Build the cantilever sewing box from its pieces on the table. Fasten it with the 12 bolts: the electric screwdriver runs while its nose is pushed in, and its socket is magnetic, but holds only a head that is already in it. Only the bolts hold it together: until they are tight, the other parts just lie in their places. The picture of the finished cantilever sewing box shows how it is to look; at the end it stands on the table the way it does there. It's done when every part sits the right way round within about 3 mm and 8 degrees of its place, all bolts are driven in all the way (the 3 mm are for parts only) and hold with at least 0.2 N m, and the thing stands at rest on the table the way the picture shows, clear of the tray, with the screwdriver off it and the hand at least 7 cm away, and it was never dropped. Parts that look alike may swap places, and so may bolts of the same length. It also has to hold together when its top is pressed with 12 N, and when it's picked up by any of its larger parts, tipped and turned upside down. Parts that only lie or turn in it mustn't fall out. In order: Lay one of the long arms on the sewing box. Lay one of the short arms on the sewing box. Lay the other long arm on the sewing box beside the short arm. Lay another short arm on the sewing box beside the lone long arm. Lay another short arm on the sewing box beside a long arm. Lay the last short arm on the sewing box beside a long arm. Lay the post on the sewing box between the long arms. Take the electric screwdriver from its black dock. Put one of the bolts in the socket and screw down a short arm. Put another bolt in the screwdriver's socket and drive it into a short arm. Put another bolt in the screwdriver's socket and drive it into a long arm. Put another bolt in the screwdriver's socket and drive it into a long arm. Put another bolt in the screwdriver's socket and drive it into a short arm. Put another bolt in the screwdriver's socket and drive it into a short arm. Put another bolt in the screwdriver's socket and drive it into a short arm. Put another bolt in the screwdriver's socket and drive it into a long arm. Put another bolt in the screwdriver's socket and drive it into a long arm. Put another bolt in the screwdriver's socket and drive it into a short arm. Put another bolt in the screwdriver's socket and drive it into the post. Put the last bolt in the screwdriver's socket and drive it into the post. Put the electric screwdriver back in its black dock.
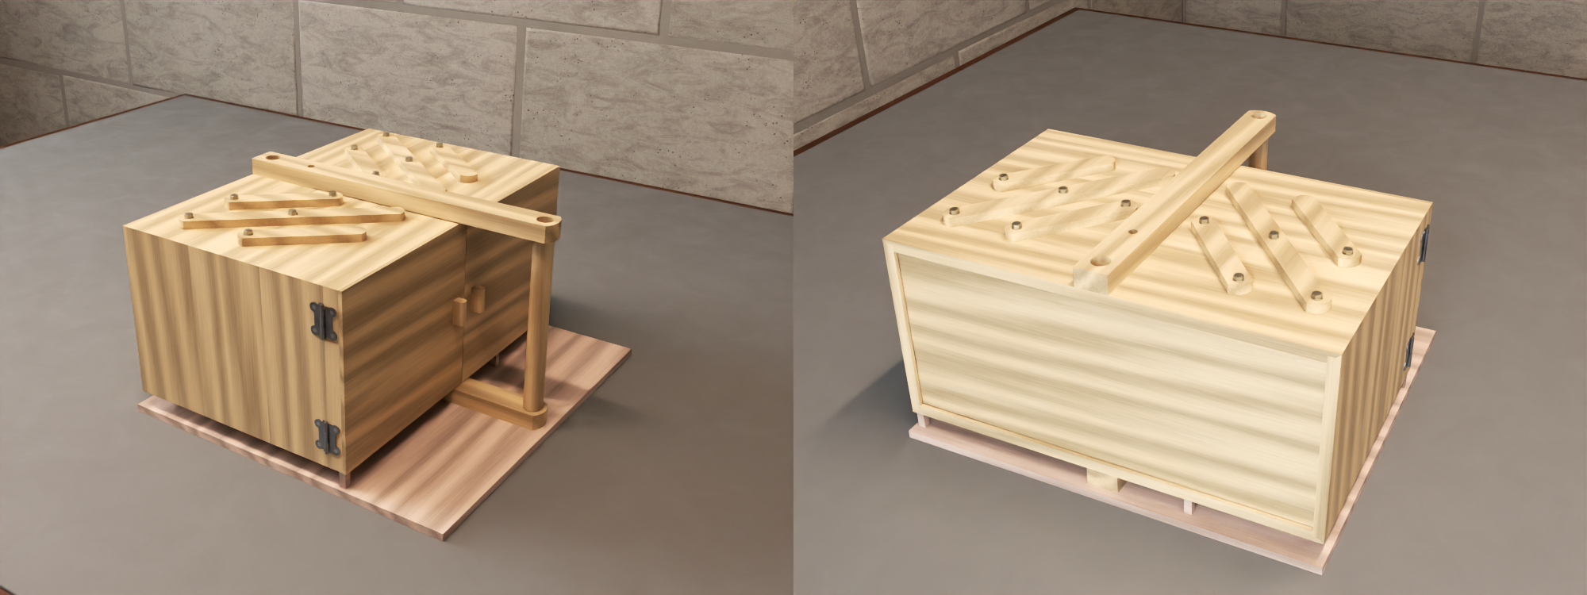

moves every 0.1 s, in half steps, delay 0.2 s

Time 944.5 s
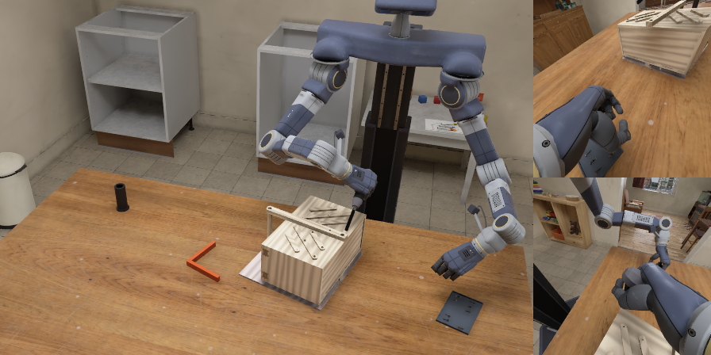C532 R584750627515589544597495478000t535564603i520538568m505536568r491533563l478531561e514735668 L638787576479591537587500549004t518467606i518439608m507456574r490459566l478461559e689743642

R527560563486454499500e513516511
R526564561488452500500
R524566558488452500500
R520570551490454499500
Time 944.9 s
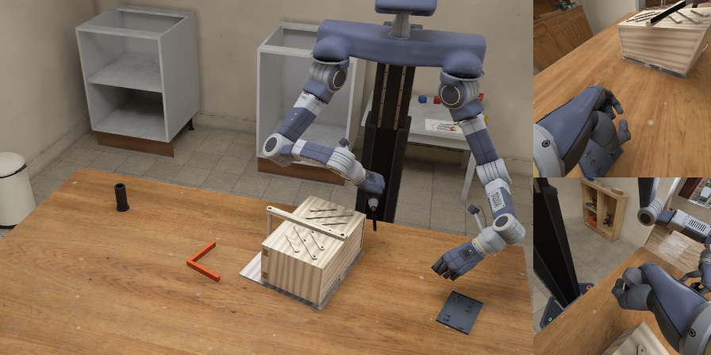C532 R590764640499593536599496515000t535564603i520538567m505537567r491533563l478531561e517739670 L638787576479591537587500549004t518467606i518439608m507456574r490459566l478461559e689743642

R518568543494458497500i500507492
R514558531496464498500
R510546522496472498500m500508493
R505530513496482498500
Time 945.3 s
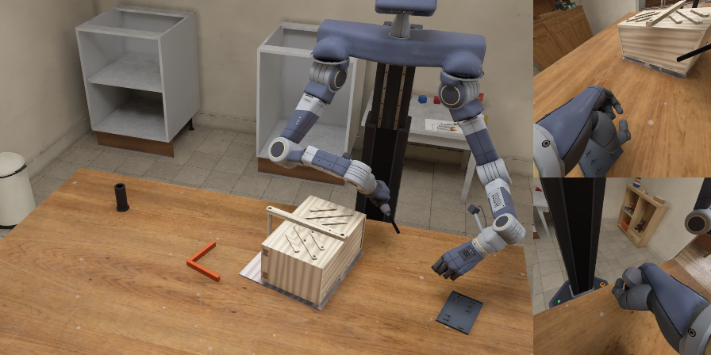C532 R594778650490595529590496544000t535564603i520538567m505537567r491533563l478531561e521741670 L638787576479591537587500549004t518467606i518439608m507456574r490459566l478461559e689743642

R502516508497490499500e500496493
hold
R499500503i501507492l500510485
hold
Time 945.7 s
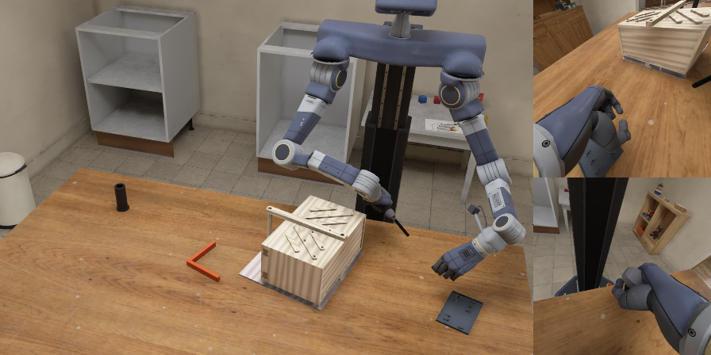C532 R595786652486595526581496558000t535564603i520538568m505537568r491533563l478531561e524741667 L638787576479591537587500549004t518467606i518439608m507456574r490459566l478461559e689743642

R499498503498500497500
hold
Rm501507492
hold
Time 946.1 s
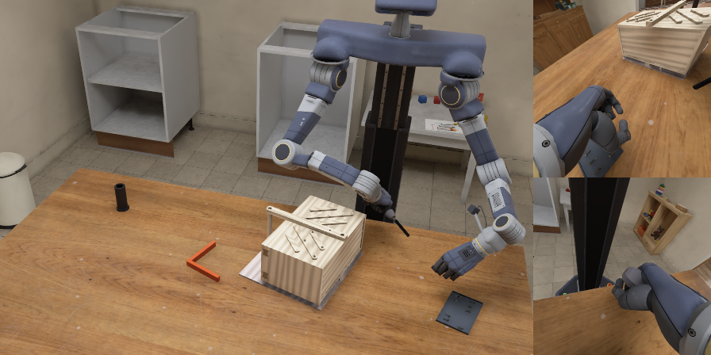C532 R595787653486596526581496558000t535564603i520538567m505537568r491533563l478531561e523741668 L638787576479591537587500549004t518467606i518439608m507456574r490459566l478461559e689743642

Rr500510490
hold
Rm500507492
hold
Rr499510490
Rm499507492
hold
hold
hold
Rr498510490
hold
hold
hold
hold
hold
hold
hold
Rm500508493r499510490
hold
hold
hold
hold
hold
hold
hold
hold
hold
hold
Rm500507492
Rr500510490
hold
hold
hold
Rr499510490
hold
hold
hold
hold
hold
Rr498510490
hold
hold
hold
hold
hold
hold
hold
Rr499510490
hold
hold
hold
hold
hold
hold
hold
hold
hold
hold
hold
hold
Rr500510490
hold
hold
hold
Rr499510490
hold
hold
hold
hold
hold
Rr498510490
hold
hold
hold
hold
hold
hold
hold
hold
Rr499510490
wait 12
Rr500510490
hold
hold
hold
hold
Rr499510490l500511486
hold
hold
L502500499499498498500
L502502492497494499500t500501500i500498500
Rr498510490 L504504479495486499500e504498500
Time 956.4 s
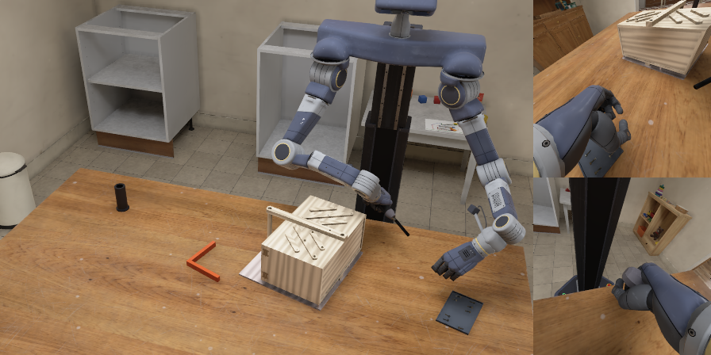C532 R595786653487596526581496558000t535564603i520538567m505537567r491533563l478531561e523741668 L638787576479591537587500549004t518467606i518439608m507456574r490459566l478461559e689742642

L507508468494478497500
Rl499510486 L512510454492470493500
L513514439489464493500
L514516432489460493500
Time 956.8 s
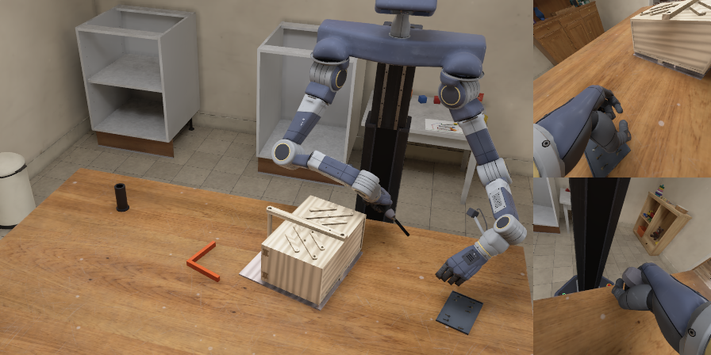C532 R595786653487596526581496558000t535564603i520538567m505537567r490533563l478531561e523742668 L640789569477592530580500560006t518468606i518438608m507456574r490459566l478461559e690742643

L515516431490456490500
L514516432489456488500
L512516433489458488500
L509512444492464491500
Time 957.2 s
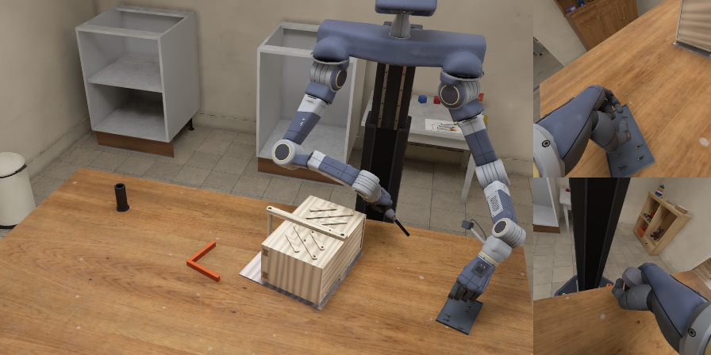C532 R595786653487596526581496558000t535564603i520538567m505537567r490533563l478531561e523741668 L643793553476596516557501582006t518468606i518437608m507456574r490459566l478461559e688743641

L509508456493472492500e496492481
L507504468494480494500
Rr499510490 L503502482497488495500
L500500493498494497500
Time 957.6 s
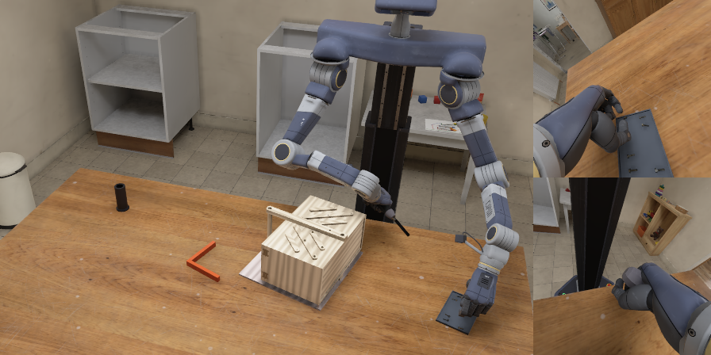C532 R595786653487596526581496558000t535564603i520538567m505537567r490533563l478531561e523741668 L646796541480598505536502593006t518468606i518437608m507456574r490459566l478461559e686742637

hold
hold
hold
hold
hold
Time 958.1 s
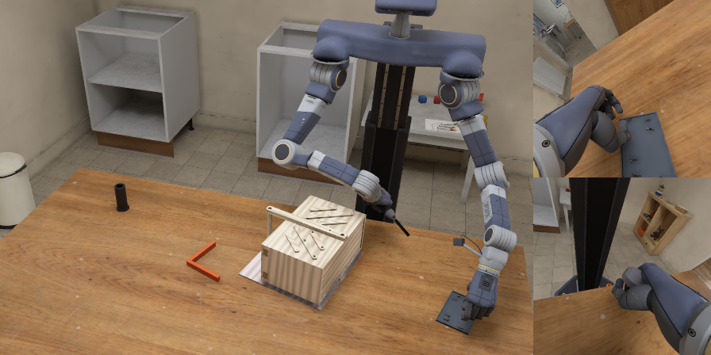C532 R595786653487596526581496558000t535564603i520538567m505537567r491533563l478531561e523741668 L646796539481598504532503595006t518468606i518437608m507456574r490459566l478461559e685742636

hold
hold
Rl500510485
Rr500510490
hold
hold
hold
hold
Rr499510490
hold
hold
Rm500508493
hold
Rr498510490
hold
hold
hold
hold
hold
hold
hold
Rm500507492
hold
hold
Rr499510490
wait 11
Rr500511490 Lt500499500i500502500
L498508501500496500500t500498499i500502499
L497520499500490500500t500494498i500506497m500500498r500500498l501500499
L494532497500484500500t501490496i501509496m500500497r500500497l501500497
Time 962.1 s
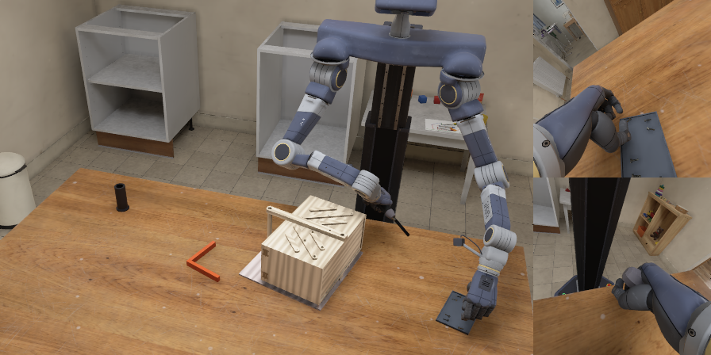C532 R595786653487596526581496558000t535564603i520538567m506537567r491533563l478531561e523741668 L646796539481598504532503595005t518467606i518438608m507456574r490459566l478461559e685742636

Rr499510490 L493538495498480501500m500500497
L495536496498484501500t500505503i499496503m500500502r500500502l500500502
L497528499t499508504m500500502r499500502l500500502
L498518501499498498500m499500502
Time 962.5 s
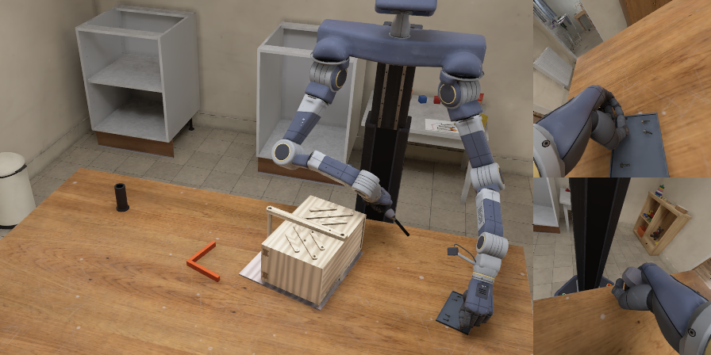C532 R595786653487596526581496558000t535564603i520538567m506537567r491533563l478531561e523741668 L645805537480598501519503598000t518460604i519445605m507456572r491460564l479461557e682743637

Rr498510490 L499510503m499500501r500500501l500500501
Ri501507493 L500504504m500500501
L501500506
L503500510
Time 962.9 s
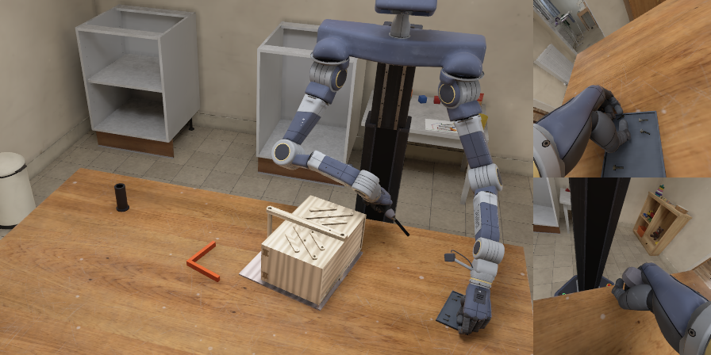C532 R595786653487596526581496558000t535564603i520538567m506537567r491533563l478531561e523741668 L645808537481598501518503598004t517467607i518440608m506456574r490460566l479461559e681744636

L504500511
Ri501507492 L503500512
L503500512
L503496510
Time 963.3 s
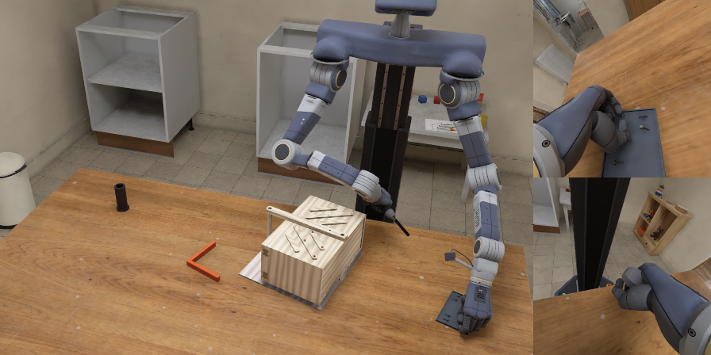C532 R595786653487596526581496558000t535564603i520538568m506537567r491533563l478531561e523741668 L646808539481598500518503598004t517467607i518440608m507456574r490460566l479461559e681744638

L501488506t500501500i500498500
L501478502498502501500
L503472501498508501500
L503468498497520502500
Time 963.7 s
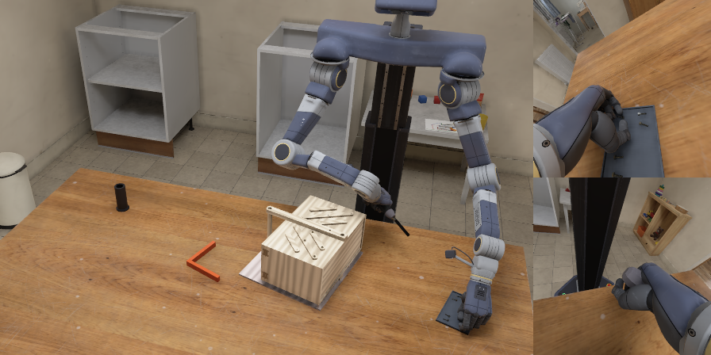C532 R595786653487596526581496558000t535564603i520538568m506537567r491533563l478531561e523741668 L646807540481598500518503598005t517467607i518439608m506456574r490460566l479461559e681745640

L506464494492534502500
L508466493489538504500e525478479
L507472496490532503500
L503482498495520503500
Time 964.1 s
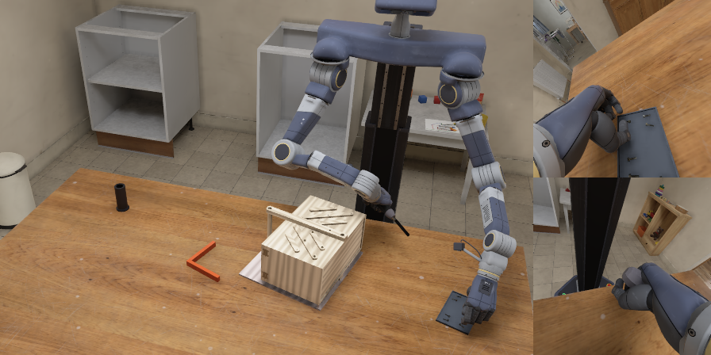C532 R595786653487596526581496558000t535564603i520538568m506537567r491533563l478531561e523741668 L647799539479598499539509591006t517468607i518438608m506456574r490460566l479461559e686742637

Rr499510490
hold
hold
hold
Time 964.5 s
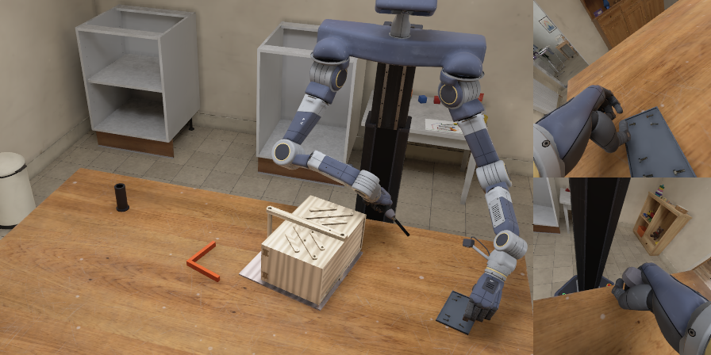C532 R595786653487596526581496558000t535564603i520538568m506537567r491533563l478531561e523741668 L648797538478597499547512587006t517468607i518438608m506456574r490460566l479461559e687741636

hold
hold
hold
hold
Ri500507492
hold
Rm499508492
Rl500510486
hold
hold
hold
hold
Ri501507492
hold
Rm500507492r500510490
hold
hold
hold
hold
Rr499510490
Rm500508493
hold
hold
hold
Rr498510490
hold
Rm500507492l499510486
hold
Ri501507491
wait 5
Rl500510485
hold
hold
Rr499510490
L499500503t500499500i500501500
Ri501507492 L499506503499502498500t501495498i501505498m500500499r500500499l500500499
L498516504499504498500t502488494i502511494m500500497r500500497l500500497
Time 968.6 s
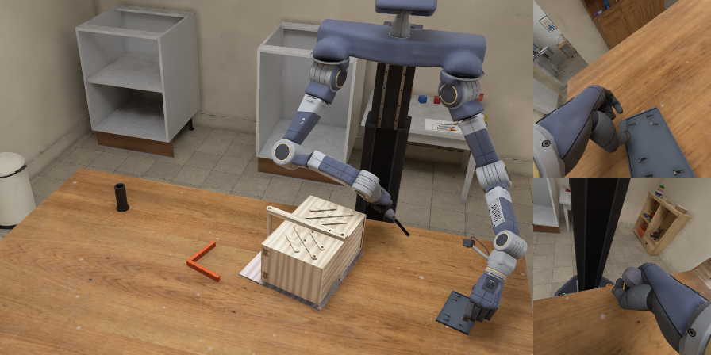C532 R595786653487596526581496558000t535564603i520538567m505537567r491533563l478531561e523741668 L648797538478597499547512587006t517468607i518438608m506456574r490460566l479461559e687741636

L498528504500506500500t502484491i503515491
L499536503500506500500i502511494m500500497r500500497l501500497
L500532500t499506503i499494505m500500502r500500502l500500502
L501526502500502500500t499507503r500500502l500500502
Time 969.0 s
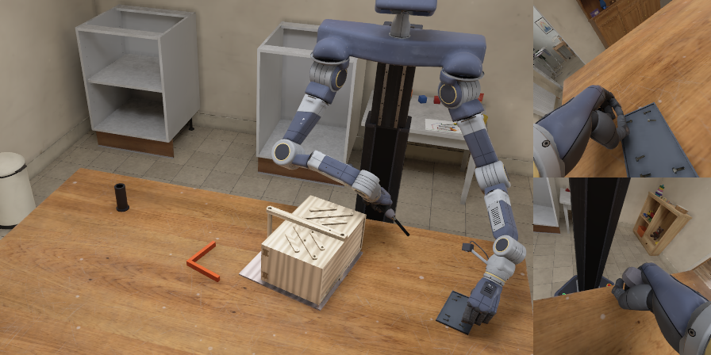C532 R595786653487596526581496558000t535564603i520538567m505537567r491533563l478531561e523741668 L648802538478598500550511586000t519458603i520447603m507456571r490460563l479461557e685741635

L499518503t499507503
Ri500507492r500511490 L499512503m500500501r500500501l500500502
L499508503t500501501
L498506504
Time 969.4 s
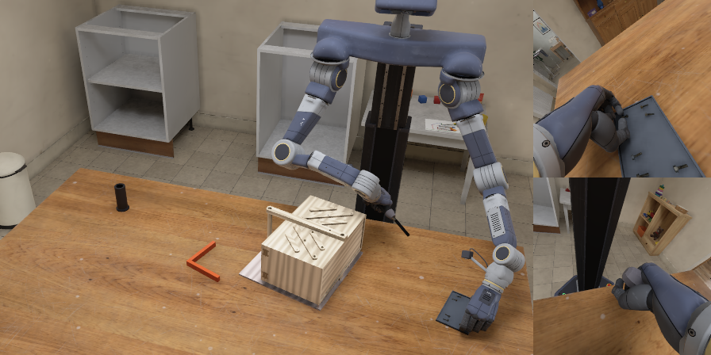C532 R595786653487596526581496558000t535564603i520538567m505537567r491533563l478531561e523741668 L648808538478598500551511585001t518465606i519441608m507456574r490460565l479461559e683741633

L498506504
Rr499510490
hold
Ri501507492 Lt500501502
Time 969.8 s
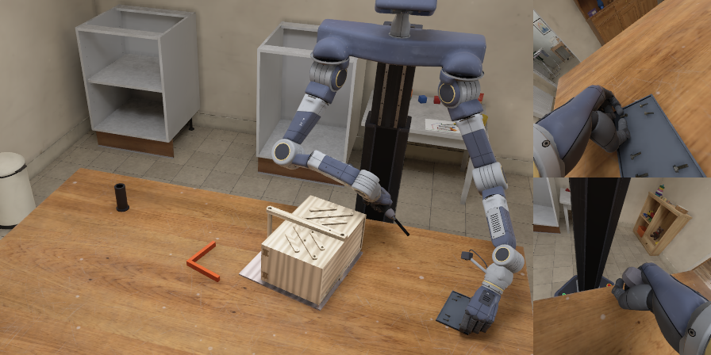C532 R595786653487596526581496558000t535564603i520538567m505537567r491533563l478531561e523741668 L648809538478598500551511585001t518465605i519441608m507456574r490460566l478461560e683740632

Li499500500
Rr498510490
Lt499501502
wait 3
Lt499501502
Lt500496501i501505500
hold
L499500503i501505500
Li500504500
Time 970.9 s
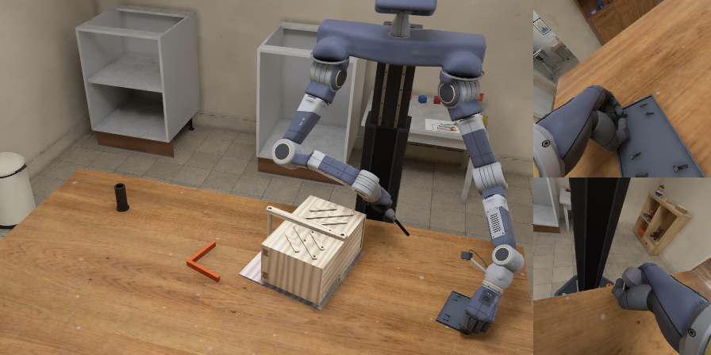C532 R595786653487596526581496558000t535564603i520538567m505537567r491533563l478531561e523741668 L648809538478598500551511585000t518462606i519444608m507456574r490460566l478461560e683740632

L498504504t500498501
hold
L499504505t500500499i501502498l500500499
Lt500498498i501505497m500500497r500500497l501500497
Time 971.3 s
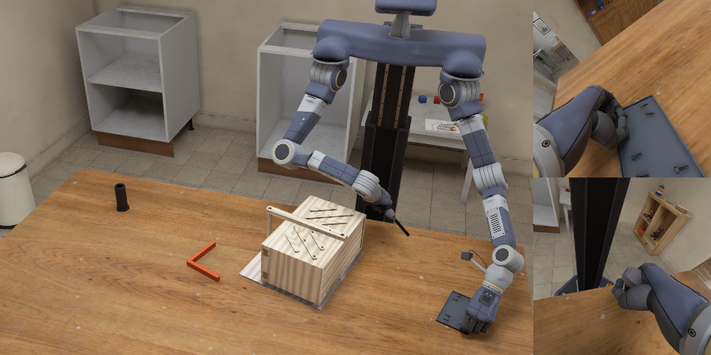C532 R595786653487596526581496558000t535564603i520538567m505537567r491533563l478531561e523741668 L648809538478598500551511585000t518460606i519447609m507456574r490460566l478461560e683740632

hold
Rr499511490 Lm500500497r500500497l501500497
Li501503498m500500497r500500497l500500498
Lm500500497l500500498
